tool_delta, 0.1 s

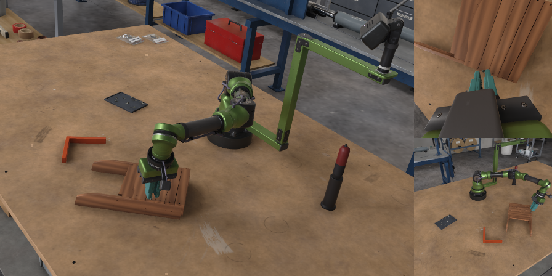R -54 849 1120, -11 97 22, 90 0 43, 11. Camera 1696, 6 51 86, 99 -11 0

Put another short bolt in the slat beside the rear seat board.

R510500469500500500500
